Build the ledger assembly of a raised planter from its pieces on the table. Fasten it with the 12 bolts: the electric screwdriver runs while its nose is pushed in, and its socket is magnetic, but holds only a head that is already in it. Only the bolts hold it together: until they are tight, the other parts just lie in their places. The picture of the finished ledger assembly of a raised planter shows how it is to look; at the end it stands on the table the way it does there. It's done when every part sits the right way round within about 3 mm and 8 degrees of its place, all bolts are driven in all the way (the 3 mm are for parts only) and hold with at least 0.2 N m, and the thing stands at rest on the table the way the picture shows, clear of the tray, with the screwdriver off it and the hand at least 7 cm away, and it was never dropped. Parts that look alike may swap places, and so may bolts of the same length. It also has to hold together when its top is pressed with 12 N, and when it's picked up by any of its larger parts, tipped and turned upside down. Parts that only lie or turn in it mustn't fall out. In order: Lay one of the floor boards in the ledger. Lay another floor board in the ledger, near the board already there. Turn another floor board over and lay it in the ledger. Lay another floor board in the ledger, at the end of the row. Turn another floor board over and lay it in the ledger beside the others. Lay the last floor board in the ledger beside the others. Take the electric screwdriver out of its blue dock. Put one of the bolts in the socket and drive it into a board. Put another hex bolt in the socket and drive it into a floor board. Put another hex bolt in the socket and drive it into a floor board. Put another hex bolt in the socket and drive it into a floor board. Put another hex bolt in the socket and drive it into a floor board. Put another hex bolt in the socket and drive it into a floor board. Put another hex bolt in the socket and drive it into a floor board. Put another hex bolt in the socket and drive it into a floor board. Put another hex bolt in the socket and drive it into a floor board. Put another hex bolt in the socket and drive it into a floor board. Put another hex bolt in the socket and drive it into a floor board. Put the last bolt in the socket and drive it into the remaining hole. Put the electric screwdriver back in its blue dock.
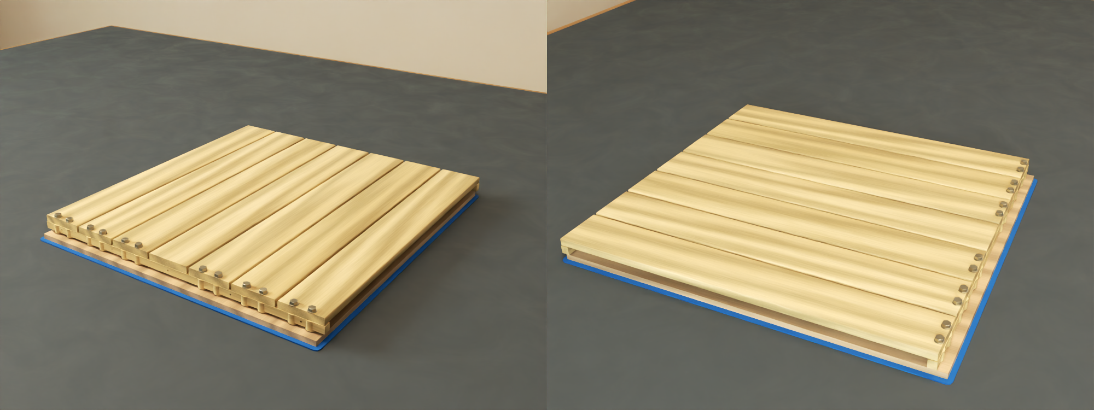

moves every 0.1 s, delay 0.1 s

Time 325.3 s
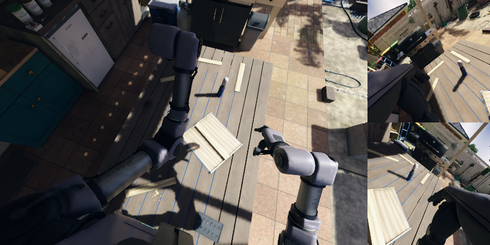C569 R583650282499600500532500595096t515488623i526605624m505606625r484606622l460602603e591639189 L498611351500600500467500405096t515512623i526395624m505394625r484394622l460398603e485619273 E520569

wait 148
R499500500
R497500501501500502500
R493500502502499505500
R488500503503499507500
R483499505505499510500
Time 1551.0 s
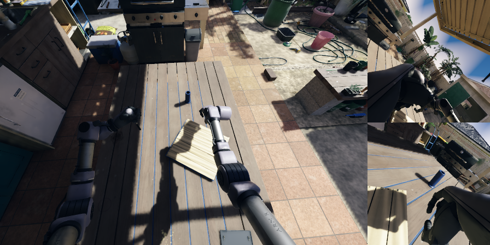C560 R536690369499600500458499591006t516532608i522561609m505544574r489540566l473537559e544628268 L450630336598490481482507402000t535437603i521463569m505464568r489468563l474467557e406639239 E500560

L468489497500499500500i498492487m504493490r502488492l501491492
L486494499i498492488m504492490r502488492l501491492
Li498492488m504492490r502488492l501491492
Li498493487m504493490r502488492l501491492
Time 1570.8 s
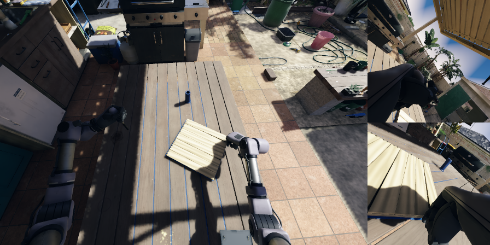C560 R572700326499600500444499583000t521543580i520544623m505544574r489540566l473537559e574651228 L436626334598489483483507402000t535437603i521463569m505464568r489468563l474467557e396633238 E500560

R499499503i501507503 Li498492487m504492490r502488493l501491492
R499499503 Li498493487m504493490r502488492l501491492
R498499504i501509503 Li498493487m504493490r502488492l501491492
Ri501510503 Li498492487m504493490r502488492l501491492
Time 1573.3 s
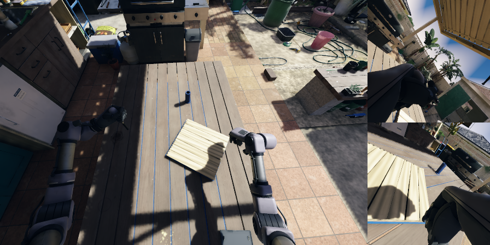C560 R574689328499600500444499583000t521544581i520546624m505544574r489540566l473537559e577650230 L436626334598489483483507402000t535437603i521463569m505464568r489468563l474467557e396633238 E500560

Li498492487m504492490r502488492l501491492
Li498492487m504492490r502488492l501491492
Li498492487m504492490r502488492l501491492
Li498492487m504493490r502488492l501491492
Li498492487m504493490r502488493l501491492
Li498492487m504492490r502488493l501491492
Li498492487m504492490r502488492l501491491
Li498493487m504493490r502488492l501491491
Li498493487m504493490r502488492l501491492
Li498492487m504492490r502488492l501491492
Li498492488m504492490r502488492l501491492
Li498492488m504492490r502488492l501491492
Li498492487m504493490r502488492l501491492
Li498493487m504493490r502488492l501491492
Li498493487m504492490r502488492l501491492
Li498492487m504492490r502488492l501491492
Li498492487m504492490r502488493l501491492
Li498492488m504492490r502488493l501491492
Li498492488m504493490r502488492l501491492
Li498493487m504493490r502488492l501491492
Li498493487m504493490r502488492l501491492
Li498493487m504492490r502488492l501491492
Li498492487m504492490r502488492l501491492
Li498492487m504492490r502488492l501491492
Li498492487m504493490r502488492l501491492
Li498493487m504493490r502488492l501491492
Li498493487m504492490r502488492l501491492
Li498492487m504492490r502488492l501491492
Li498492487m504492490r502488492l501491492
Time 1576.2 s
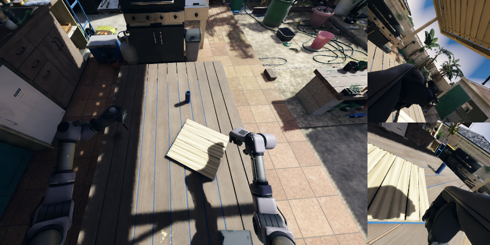C560 R574689328499600500444499583000t521544581i520547625m505544574r489540566l473537559e578650230 L436626334598489483483507402000t535437603i521463569m505464568r489468563l474467557e396633238 E500560

Li498492488m504493490r502488492l501491492
Li498492488m504493490r502488492l501491492
Li498492487m504492490r502488492l501491492
Li498493487m504492490r502488492l501491492
Li498493487m504492490r502488493l501491492
Li498492487m504493490r502488493l501491492
Li498492487m504493490r502488492l501491492
Li498492487m504493490r502488492l501491492
Li498493487m504492490r502488492l501491492
Li498493487m504492490r502488492l501491492
Li498492487m504492490r502488492l501491492
Li498492487m504493490r502488492l501491492
Li498492487m504493490r502488492l501491492
Li498492487m504492490r502488492l501491492
Li498492487m504492490r502488492l501491492
Li498492488m504492490r502488492l501491492
Li498492488m504493490r502488492l501491492
Li498493487m504493490r502488492l501491492
Li498493487m504492490r502488492l501491492
R497502491 Li498493487m504492490r502488492l501491492
R492504479 Li498492487m504492490r502488492l501491492
R490509473 Li498492487m504493490r502488492l501491492
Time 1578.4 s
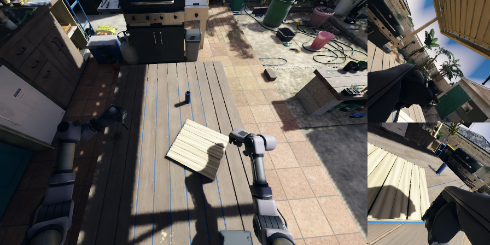C560 R573689325499600501444499583000t521544581i520547625m505544574r489540566l473537559e577651228 L436626334598489483483507402000t535437603i521463569m505464568r489468563l474467557e396633238 E500560

R491514477 Li498492487m504493490r502488492l501491492
R493515486 Li498492487m504492490r502488492l501491492
R496514496 Li498492487m504492490r502488493l501491492
R498515500 Li498492487m504492490r502488493l501491492
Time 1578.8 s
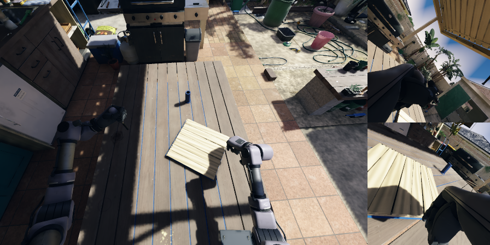C560 R570695317499600501444499583000t521544581i520547625m505544574r489540566l473537559e575653218 L436626334598489483483507402000t535437603i521463569m505464568r489468563l474467557e396633238 E500560

R499514501 Li498492487m504493490r502488492l501491492
R500509500 Li498493487m504493490r502488492l501491492
R500503500 Li498493487m504493490r502488492l501491492
Li498492487m504492490r502488492l501491492
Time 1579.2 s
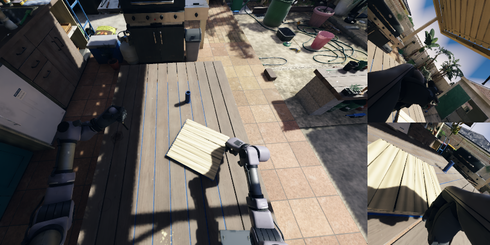C560 R569700317499600500445499583000t521544581i520547625m505544574r489540566l473537559e574654218 L436626334598489483483507402000t535437603i521463569m505464568r489468563l474467557e396633238 E500560

Li498492487m504492490r502488492l501491492
Li498492487m504492490r502488492l501491492
Li498492488m504493490r502488492l501491492
R499500501 Li498492488m504493490r502488492l501491492
Li498492487m504492490r502488492l501491492
R498500501 Li498493487m504492490r502488492l501491492
R498500501 Li498493487m504492490r502488492l501491492
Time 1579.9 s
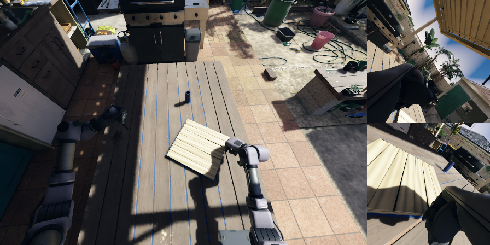C560 R569700317499600500445499583000t521544581i520547625m505544574r489540566l473537559e573654218 L436626334598489483483507402000t535437603i521463569m505464568r489468563l474467557e396633238 E500560

R498500501 Li498492487m504493490r502488492l501491492
R498500501 Li498492487m504493490r502488492l501491492
R498500501 Li498492487m504492490r502488492l501491492
R498500501 Li498492487m504492490r502488492l501491492
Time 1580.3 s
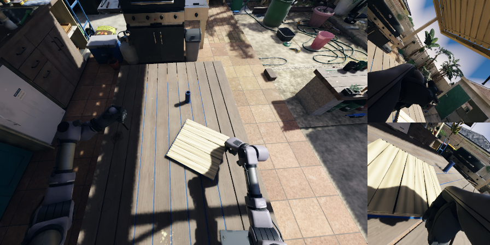C560 R568700317499600500445499583000t521544581i520546624m505544574r489540566l473537559e572654219 L436626334598489483483507402000t535437603i521463569m505464568r489468563l474467557e396633238 E500560

R498500501 Li498492487m504492490r502488492l501491492
R498500501i500502501 Li498492487m504493490r502488492l501491492
Li498492487m504493490r502488492l501491492
Ri500503501 Li498492487m504492490r502488492l501491492
R498499501i500504501 Li498492487m504492490r502488492l501491492
Li498492487m504492490r502488493l501491492
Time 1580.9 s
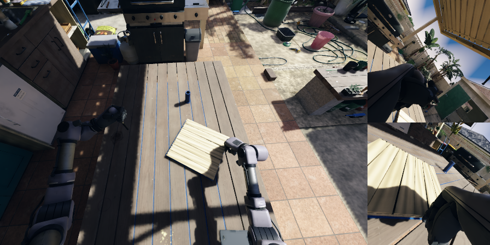C560 R568700317499600500444499583000t521544581i520545624m505544574r489540566l473537559e572654219 L436626334598489483483507402000t535437603i521463569m505464568r489468563l474467557e396633238 E500560

Li498492487m504493490r502488493l501491492
R498500501 Li498492487m504493490r502488492l501491492
R498500502 Li498493487m504493490r502488492l501491492
Li498493487m504492490r502488492l501491492
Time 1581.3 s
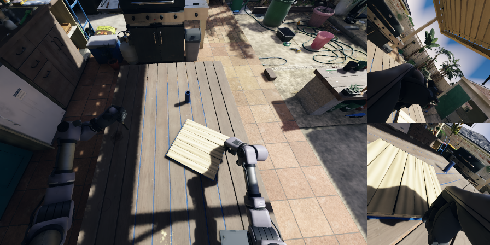C560 R568700318499600500444499583000t521543580i520544623m505544574r489540566l473537559e572654219 L436626334598489483483507402000t535437603i521463569m505464568r489468563l474467557e396633238 E500560

R499499502 Li498492487m504492490r502488492l501491492
Li498492487m504492490r502488492l501491492
R499499503i501507502 Li498492487m504493490r502488492l501491492
Li498492487m504493490r502488492l501491492
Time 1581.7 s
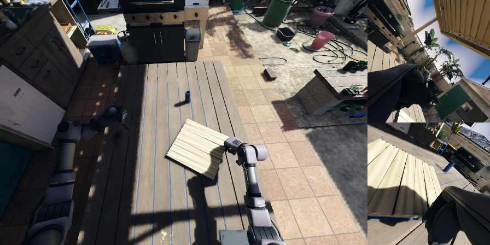C560 R568700318499600500444499583000t521543581i520543623m505544574r489540566l473537559e572654219 L436626334598489483483507402000t535437603i521463569m505464568r489468563l474467557e396633238 E500560

R499499503i501508503 Li498492487m504492490r502488492l501491492
R498499503 Li498492487m504492490r502488492l501491492
Ri501509503 Li498492487m504492490r502488492l501491492
R498500503i501511504 Li498492487m504493490r502488492l501491492
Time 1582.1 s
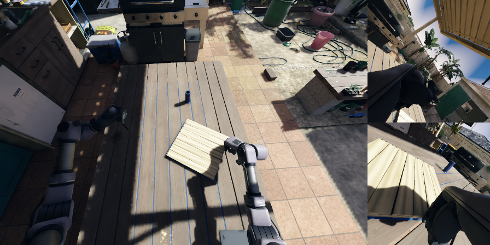C560 R568700318499600500444499583000t521544581i520543623m505544574r489540566l473537559e571654220 L436626334598489483483507402000t535437603i521463569m505464568r489468563l474467557e396633238 E500560

Ri501512504 Li498492487m504493490r502488492l501491492
Ri501512504 Li498492487m504492490r502488492l501491492
Ri501514504 Li498492487m504492490r502488492l501491492
R499497501 Li498492488m504492490r502488492l501491492
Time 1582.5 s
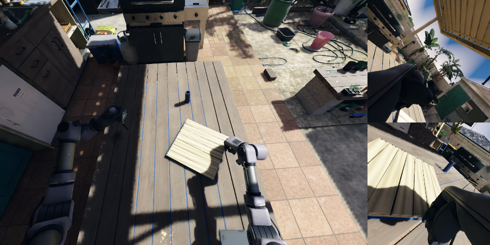C560 R568700318499600500444499583000t521544581i520544623m505544574r489540566l473537559e571654220 L436626334598489483483507402000t535437603i521463569m505464568r489468563l474467557e396633238 E500560

R502491500 Li498492488m504493490r502488492l501491492
R502480500i501513504 Li498493487m504493490r502488492l501491492
R502471500 Li498493487m504493490r502488492l501491492
R501474499i500499500 Li498493487m504492490r502488492l501491492
